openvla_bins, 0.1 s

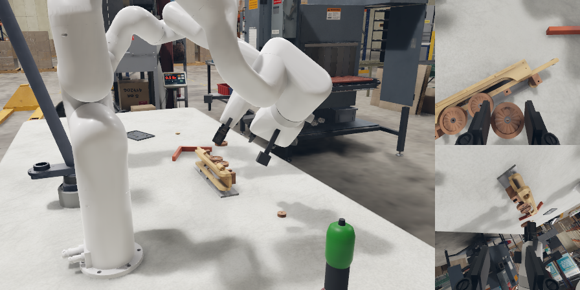R 115 -16 915, -23 37 90, -90 -42 -6, 44. L 10 -32 1178, -49 81 31, 13 -29 95, 42. Camera 1201, -1 -96 -29

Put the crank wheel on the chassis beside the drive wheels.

133 136 124 103 127 122 123 128 129 128 128 128 128 105
